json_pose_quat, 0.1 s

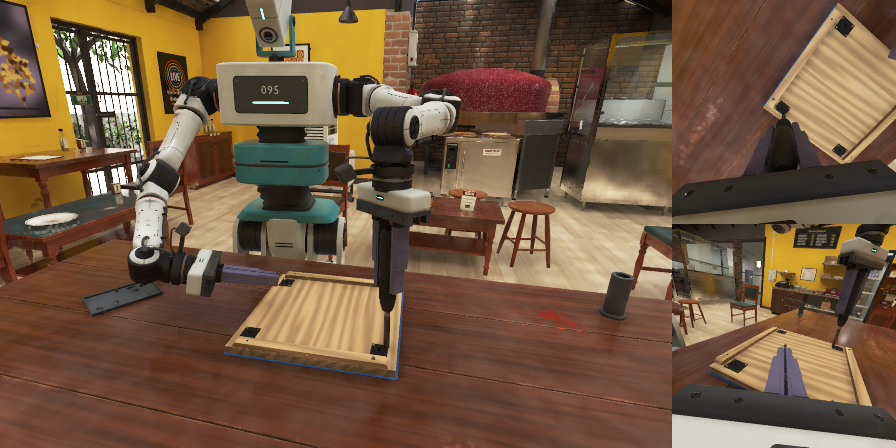R 463 79 77, -26 95 -19, 97 26 0, 2. L 585 321 147, 3 2 -100, -77 -64 -3, 30. Base. Camera 1166 294 440, -94 -11 -31, -11 99 1
{"right": {"position": [0.463, 0.079, 0.077], "rotation": [0.505, -0.469, -0.613, -0.387], "gripper": 0.002}, "left": {"position": [0.585, 0.321, 0.147], "rotation": [0.015, -0.905, 0.424, -0.009], "gripper": 0.030}, "base": [0.000, 0.000, 0.000]}

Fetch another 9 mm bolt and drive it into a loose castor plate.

{"right": {"position": [0.464, 0.079, 0.076], "gripper": 0.000}, "left": {"position": [0.584, 0.320, 0.143], "rotation": [0.001, -0.906, 0.424, -0.002], "gripper": 0.001}}
